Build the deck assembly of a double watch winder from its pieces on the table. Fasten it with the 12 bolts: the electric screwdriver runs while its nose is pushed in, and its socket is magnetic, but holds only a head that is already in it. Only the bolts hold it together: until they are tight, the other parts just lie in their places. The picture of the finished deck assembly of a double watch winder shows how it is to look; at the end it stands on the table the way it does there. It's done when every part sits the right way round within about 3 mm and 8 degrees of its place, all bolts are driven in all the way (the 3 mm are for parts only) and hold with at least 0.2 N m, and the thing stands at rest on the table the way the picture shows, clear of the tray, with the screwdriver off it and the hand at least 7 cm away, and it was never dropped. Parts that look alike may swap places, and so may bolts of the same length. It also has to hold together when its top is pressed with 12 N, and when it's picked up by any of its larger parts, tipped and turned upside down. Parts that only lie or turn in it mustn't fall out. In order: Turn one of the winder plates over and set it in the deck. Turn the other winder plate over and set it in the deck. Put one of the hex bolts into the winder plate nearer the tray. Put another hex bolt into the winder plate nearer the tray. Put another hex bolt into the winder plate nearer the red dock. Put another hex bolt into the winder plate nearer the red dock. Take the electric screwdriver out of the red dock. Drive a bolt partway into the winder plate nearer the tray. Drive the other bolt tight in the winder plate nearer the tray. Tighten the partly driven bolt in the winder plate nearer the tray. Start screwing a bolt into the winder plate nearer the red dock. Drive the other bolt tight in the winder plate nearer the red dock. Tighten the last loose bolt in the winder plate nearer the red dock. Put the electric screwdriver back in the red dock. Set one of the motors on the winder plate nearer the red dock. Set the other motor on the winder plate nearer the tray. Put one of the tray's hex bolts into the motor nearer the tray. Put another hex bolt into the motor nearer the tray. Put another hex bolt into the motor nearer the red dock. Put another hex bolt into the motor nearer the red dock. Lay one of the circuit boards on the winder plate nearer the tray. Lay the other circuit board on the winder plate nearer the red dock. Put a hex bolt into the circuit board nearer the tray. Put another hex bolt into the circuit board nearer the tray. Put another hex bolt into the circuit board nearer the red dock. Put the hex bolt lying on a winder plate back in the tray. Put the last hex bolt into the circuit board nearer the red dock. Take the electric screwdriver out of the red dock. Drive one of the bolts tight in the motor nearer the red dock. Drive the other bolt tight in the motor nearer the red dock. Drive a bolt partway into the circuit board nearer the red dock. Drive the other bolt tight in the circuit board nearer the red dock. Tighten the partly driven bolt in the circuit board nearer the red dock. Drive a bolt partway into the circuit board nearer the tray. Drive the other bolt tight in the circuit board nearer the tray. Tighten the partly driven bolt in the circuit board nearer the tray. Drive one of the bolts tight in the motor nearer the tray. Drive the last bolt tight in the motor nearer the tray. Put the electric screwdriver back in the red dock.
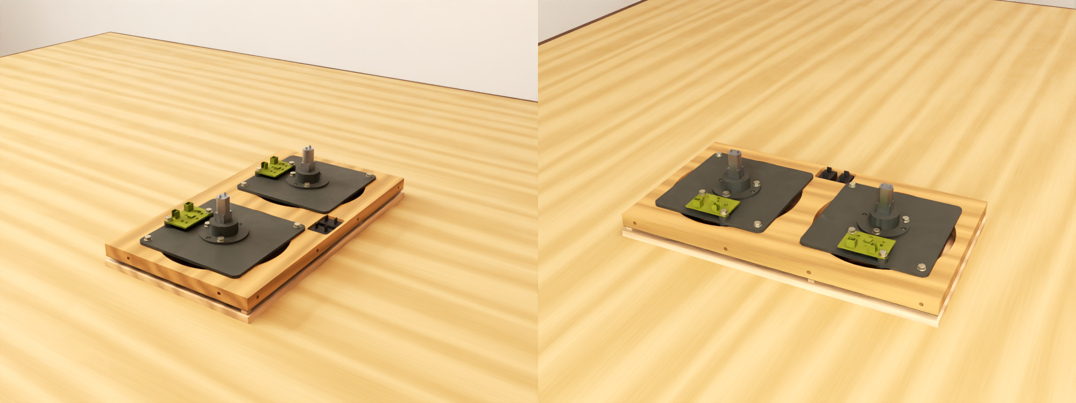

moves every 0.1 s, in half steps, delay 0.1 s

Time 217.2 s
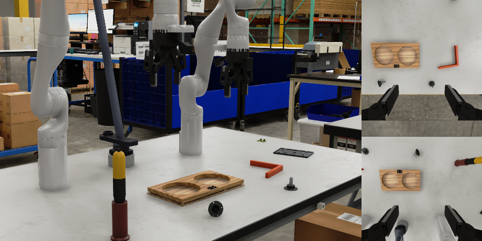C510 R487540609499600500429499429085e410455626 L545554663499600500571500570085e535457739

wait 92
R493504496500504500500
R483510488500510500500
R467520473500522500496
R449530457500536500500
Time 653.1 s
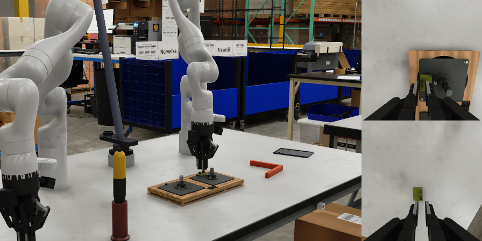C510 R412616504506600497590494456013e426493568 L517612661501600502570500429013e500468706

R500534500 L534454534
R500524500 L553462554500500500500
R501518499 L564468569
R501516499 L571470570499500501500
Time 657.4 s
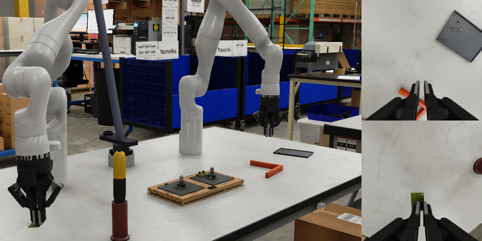C510 R414609532505600498600495502005e422473589 L591603740500600500599500512009e542461730

R519484597500454500500 L558530574500446500500
R522486594501454501500 L560526573500448500500
R524490590500452503500 L558526574500448500500
R525492589499452501500 L557528573500448500500
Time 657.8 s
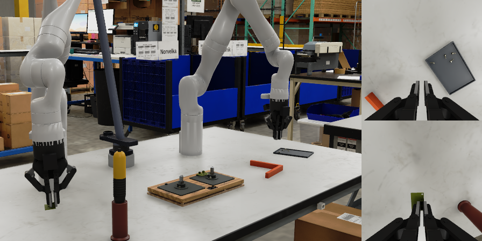C510 R419606554504600499591496541005e418464603 L605610758499600500584501554009e560469729

R529490590500452500500 L550532565499452499500
R535486590501450501500 L542536557500460497500
R539488592500448503500 L527540538500476500500
R542490595499448501500 L514540517500488500500
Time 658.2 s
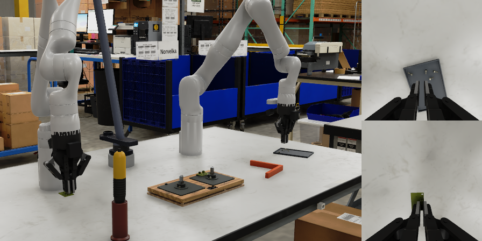C510 R426604571504600500573497568005e414458616 L612617768499600500569501573009e574478732

R546494594500448500500 L505528506
R551494590500450500500 L501516501
R555496585500448500500
R559494581500448500500 L499502499
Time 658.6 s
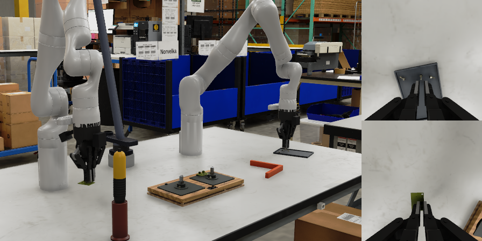C510 R437602591503600501541498591005e412455627 L613621769499600500567501574009e578481732

R564494577500450500500
R565494576500450500500
R565496573500450500500
R568498568500452500500
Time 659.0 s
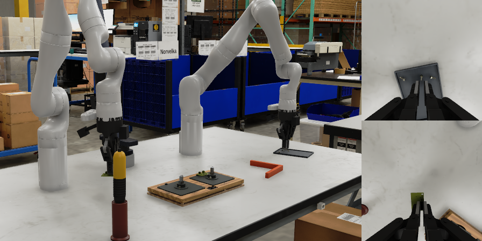C510 R451601607502600501505499600005e413455632 L613621769499600500567501574009e578481732

R570502563501454501500
R573502561501454501500e541508509
R577500559501454499500
R581502558501454499500
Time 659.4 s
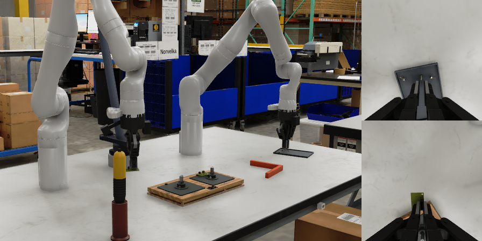C510 R467601621501600502470499595005e422457634 L613621769499600500567500574009e578481732

R583504557501454499500
R584506553500454500500
R580512548500458500500
R572520539500464500500
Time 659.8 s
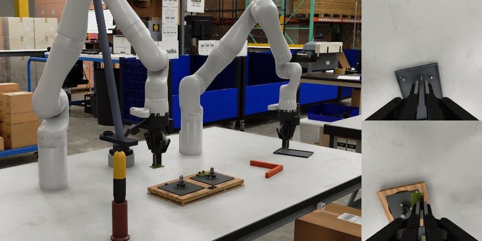C510 R485603632500600502440499580005e434461634 L613621769499600500567500574009e578481732

R549534526501476499500
R529546514500486497500
R511546506
R503538503
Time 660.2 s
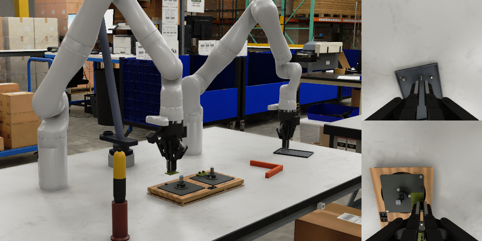C510 R492611636500600502430498572005e446467633 L613621769499600500568500574009e578481732

R499524499
R497512500
R499504499500500500500
hold
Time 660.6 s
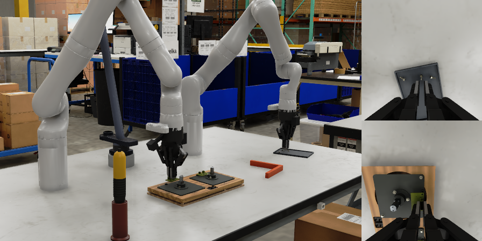C510 R492615636501600502430499572005e448468633 L613621769499600500568501574009e578481732

hold
hold
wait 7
R500502500
R500504500
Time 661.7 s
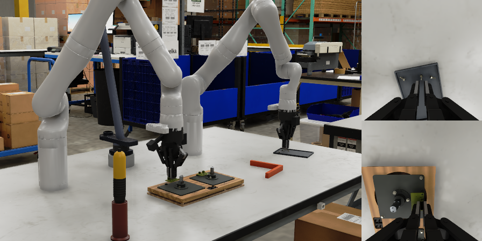C510 R492615636501600502430499572005e448468633 L613621769499600500568501574009e578481732

R500508500
R500510500
R500510500
R500508500
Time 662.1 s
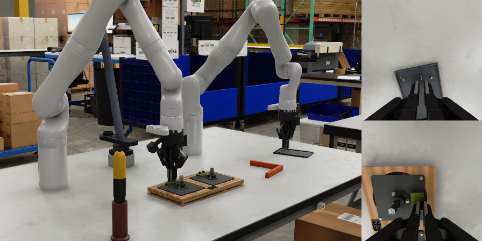C510 R492617636501600502430499572005e450469633 L613621769499600500568501574009e578481732

hold
hold
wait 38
R500500500500500500514
R500500500500500500507
